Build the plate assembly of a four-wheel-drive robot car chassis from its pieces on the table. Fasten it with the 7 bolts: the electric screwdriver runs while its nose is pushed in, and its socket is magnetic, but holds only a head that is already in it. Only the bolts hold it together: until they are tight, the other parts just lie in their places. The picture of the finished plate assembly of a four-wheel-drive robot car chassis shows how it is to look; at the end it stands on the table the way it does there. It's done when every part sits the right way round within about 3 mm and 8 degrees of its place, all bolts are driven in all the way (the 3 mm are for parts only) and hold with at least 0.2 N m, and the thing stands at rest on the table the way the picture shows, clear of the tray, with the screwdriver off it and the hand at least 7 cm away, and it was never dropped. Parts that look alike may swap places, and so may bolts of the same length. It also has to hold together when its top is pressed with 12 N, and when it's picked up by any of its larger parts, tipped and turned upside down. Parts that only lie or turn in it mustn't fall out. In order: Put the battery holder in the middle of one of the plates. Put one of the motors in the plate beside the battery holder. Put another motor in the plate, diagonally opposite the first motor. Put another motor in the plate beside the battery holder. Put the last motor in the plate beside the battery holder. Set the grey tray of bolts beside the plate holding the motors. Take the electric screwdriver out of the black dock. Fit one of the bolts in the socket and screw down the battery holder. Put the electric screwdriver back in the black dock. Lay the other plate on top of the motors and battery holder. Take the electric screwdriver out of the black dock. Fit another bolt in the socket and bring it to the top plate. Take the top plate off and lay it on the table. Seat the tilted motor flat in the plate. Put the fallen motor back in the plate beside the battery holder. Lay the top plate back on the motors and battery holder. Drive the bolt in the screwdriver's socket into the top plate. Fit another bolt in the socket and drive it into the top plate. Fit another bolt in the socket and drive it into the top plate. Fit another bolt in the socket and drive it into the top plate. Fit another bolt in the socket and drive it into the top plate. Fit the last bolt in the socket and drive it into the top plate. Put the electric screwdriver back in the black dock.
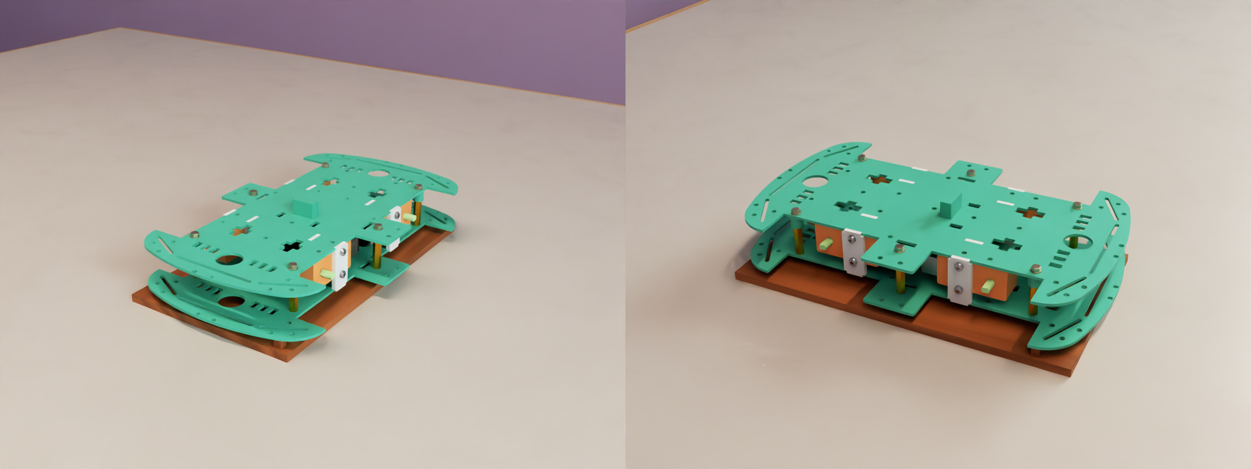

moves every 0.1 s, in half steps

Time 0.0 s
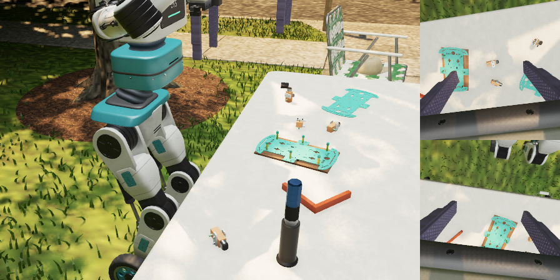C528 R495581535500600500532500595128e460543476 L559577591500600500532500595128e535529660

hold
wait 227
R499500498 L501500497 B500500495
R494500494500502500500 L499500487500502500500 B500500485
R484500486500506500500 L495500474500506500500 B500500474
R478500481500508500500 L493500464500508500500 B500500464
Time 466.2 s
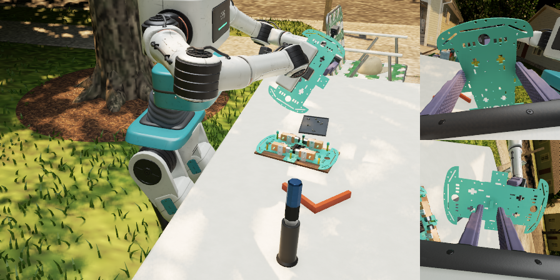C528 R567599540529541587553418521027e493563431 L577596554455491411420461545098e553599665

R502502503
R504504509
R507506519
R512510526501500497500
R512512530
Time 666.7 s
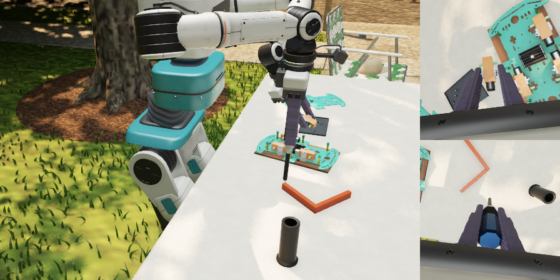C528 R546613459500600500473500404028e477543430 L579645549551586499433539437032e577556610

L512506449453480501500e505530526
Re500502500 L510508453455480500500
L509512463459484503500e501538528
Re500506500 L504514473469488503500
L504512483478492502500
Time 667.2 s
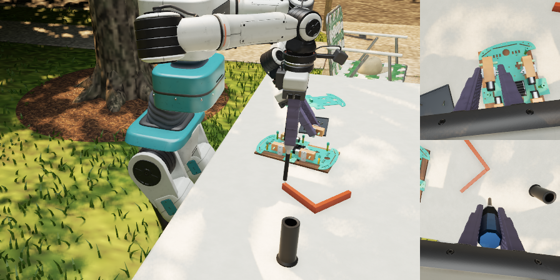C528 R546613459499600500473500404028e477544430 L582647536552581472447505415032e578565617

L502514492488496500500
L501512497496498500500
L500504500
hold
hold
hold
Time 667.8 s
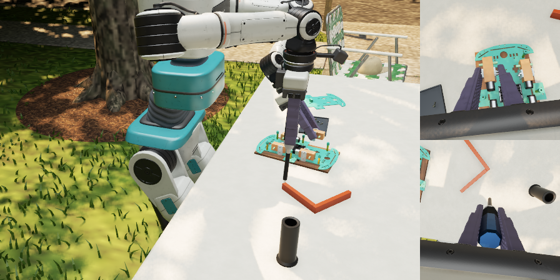C528 R546613459499600500473500404028e477543430 L582650535553579469449500414032e578568618

L500500500
hold
hold
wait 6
L500502500
L501508502500500504500
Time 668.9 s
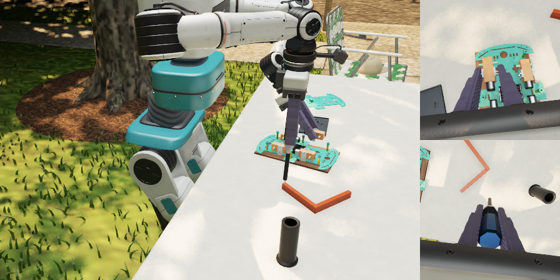C528 R546613459499600500473500404028e477543430 L582650534553579469449500414032e578568618

L499518503499500510500
L500526504499500513500
L502528503499502513500
L502522503501502509500
L499516503500500504500
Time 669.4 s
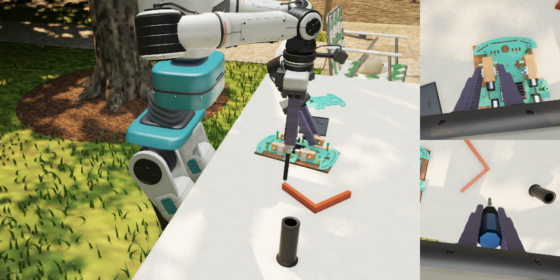C528 R546613459499600500473500404028e477543430 L583656535544584469449495414032e578571622

L498514501
L500510500
L500506500
L499506498
hold
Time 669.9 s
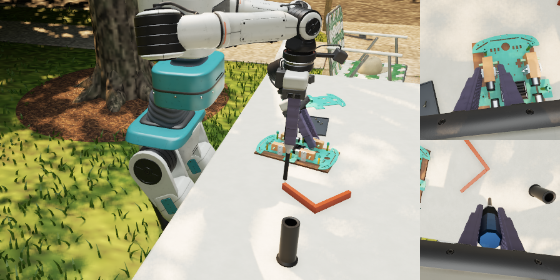C528 R546612459500600500473500404028e477543430 L583658535544584468449494414032e578572622

L498506501
hold
hold
hold
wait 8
L498504501
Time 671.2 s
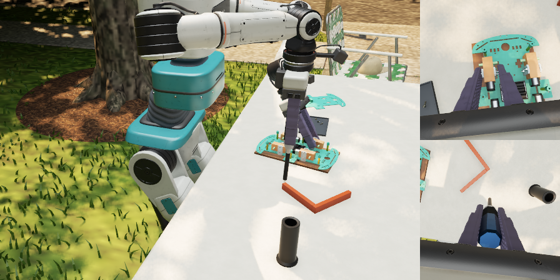C528 R546613459500600500473500404028e477543430 L583658535544584468449494414032e578572622

hold
L497502499
hold
L496502498
L496502498
L496502498
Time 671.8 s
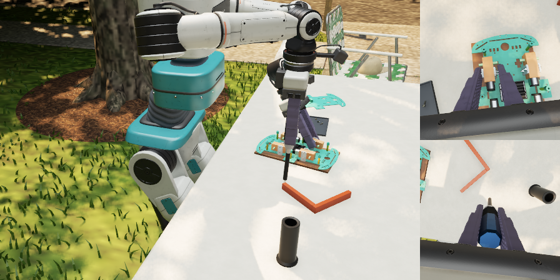C528 R546613459499600500473500404028e477543430 L582658535544584469449495414032e578572621

L495502496503500501500
L497502495506500498500
L501502497507500496500
L501502497503502498500
L502502496
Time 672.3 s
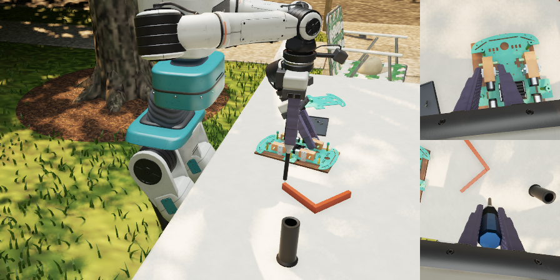C528 R546613459500600500473500404028e477543430 L582658535546585473449500414032e578572618

L503504498498500497500
L502502499496500493500
L500502500495500492500
L500502500494500490500
L499502498496500493500
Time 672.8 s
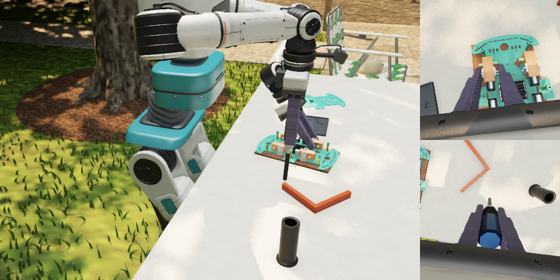C528 R546613459500600500473500404028e477543430 L582659535552580469449500414032e577575618

hold
hold
hold
hold
hold
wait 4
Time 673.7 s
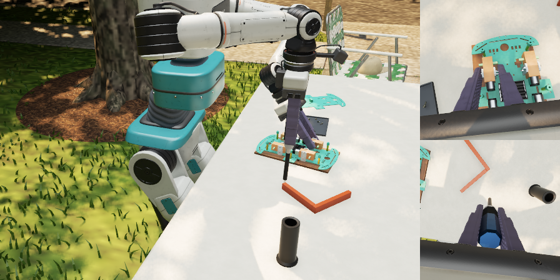C528 R546613459500600500473500404028e477543430 L582659535552580469449500414032e577575618

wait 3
L502502499499500498515
L502502499499500498510
hold
hold
L500500500
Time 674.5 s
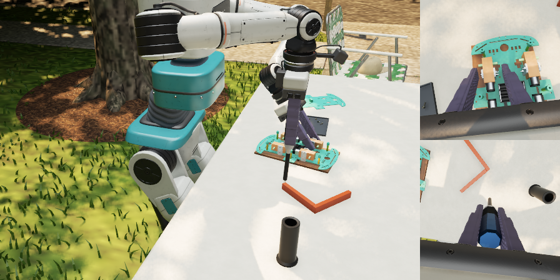C528 R546613459499600500473500404028e477543429 L582659534553579469449500414047e577575618

hold
hold
L498496501
L497492502e503488501
L497480502
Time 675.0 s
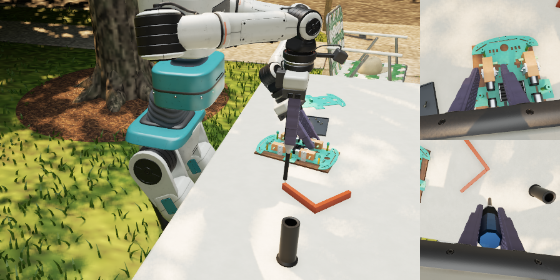C528 R546613459499600500473500404028e477543430 L582657535552579469449500414042e577574617

L495466503
L490452506
L487444509
L488454508e503466508
Re500500500 L493470504
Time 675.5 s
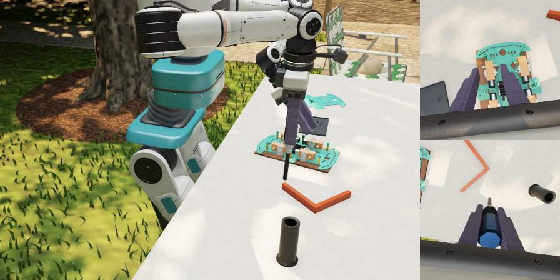C528 R546612459499600500473500404028e477542429 L579644536553579469449500414042e578567620

L497486502
hold
L502496499500500500500
hold
hold
hold
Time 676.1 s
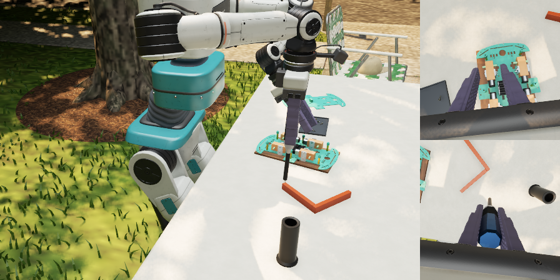C528 R546613459500600500473500404028e477543429 L579644536552579469449500414042e578566620

hold
hold
hold
hold
hold
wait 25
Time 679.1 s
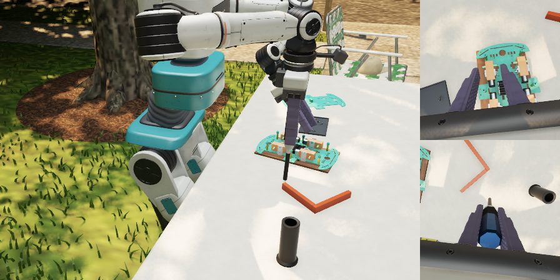C528 R546613459499600500473500404028e477543429 L579644536552579469449500414042e578566620

hold
hold
hold
hold
hold
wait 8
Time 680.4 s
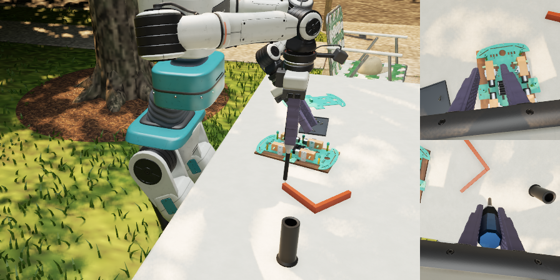C528 R546613459499600500473500404028e477543429 L579644536552579469449500414042e578566620

hold
hold
hold
hold
hold
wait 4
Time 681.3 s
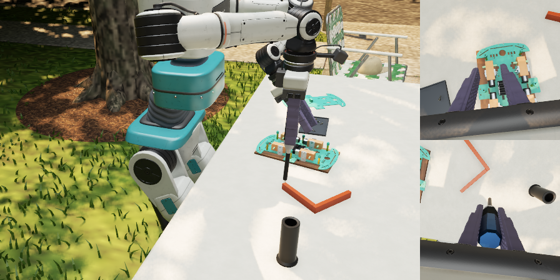C528 R546613459499600500473500404028e477543429 L579644536552579469449500414042e578566620

hold
hold
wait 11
L500500500500500500489
L502498506501502502500
L504494517505506504500e501480516
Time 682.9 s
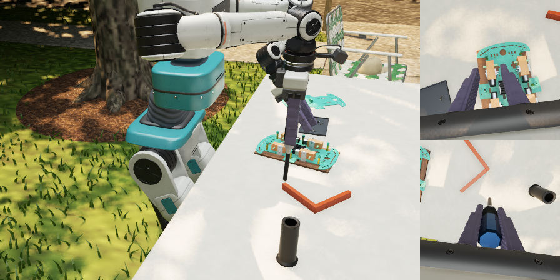C528 R546613459499600500473500404028e477543429 L579644537552580469448500414042e578566621

Re500498500 L507492533510510505500
L510492553516514506500
L514492570517518508500
L517494582518518510500
L522492586518518510500
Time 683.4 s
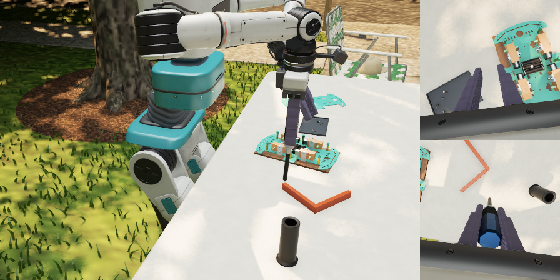C528 R546613459499600500473500404028e477543429 L582641553542587474437508423031e576556637

L521496589517518508500e471468585
L520498590514516507500
L520500590514516507500
L521502589514516507500
L524502585513514509500
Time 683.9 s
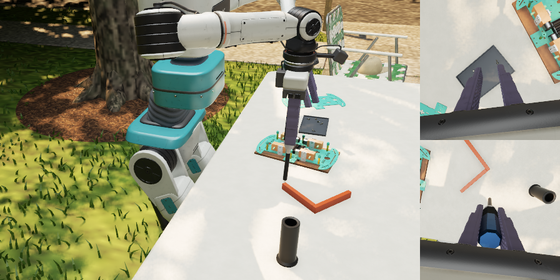C528 R546613459499600500473500404028e477543429 L589641580531593481423512437031e566551661

L522504583512514507500
L524504585512514507500e452514559
L522506586513514509500
L520506587513516509500
L521506589510516508500
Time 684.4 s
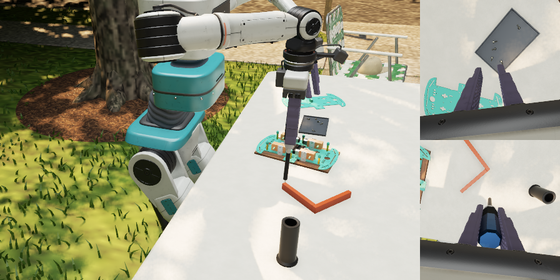C528 R546612459500600500473500404028e477544430 L594642601522597486415512448031e553554677

L521510589511516510500
L521514589513518509500
L522516586511518510500
L519520585512520511500
L520524582512520511500
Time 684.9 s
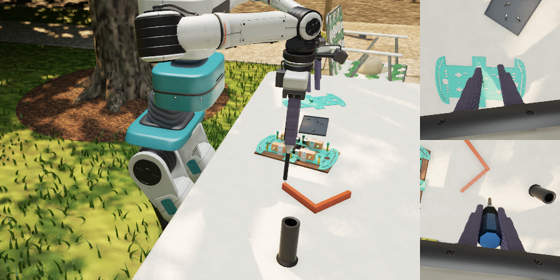C528 R546613459500600500473500404028e477544430 L600647628509599494406507467031e545557684

L517524575510520512500
L512522563510520512500
L510516546508514509500
L507512529506510506500
L503508515
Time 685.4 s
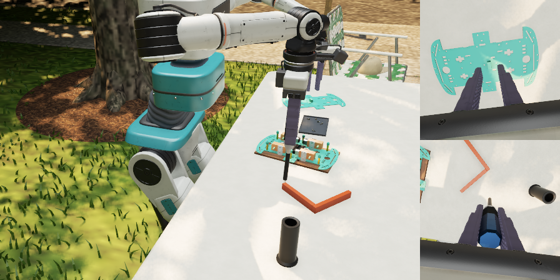C528 R546613459499600500473500404028e477544430 L603652641500600499402500480031e546558683

hold
hold
hold
hold
hold
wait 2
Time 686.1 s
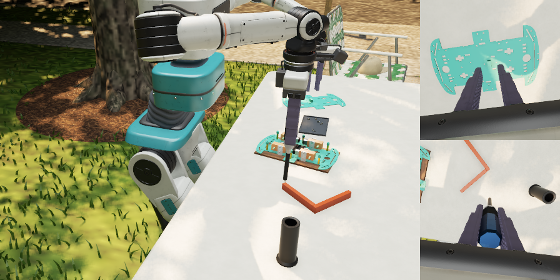C528 R546613459499600500473500404028e477544430 L603652641500600500402500480031e546558683

hold
L500502500
L500508500
L501518502
L501530502
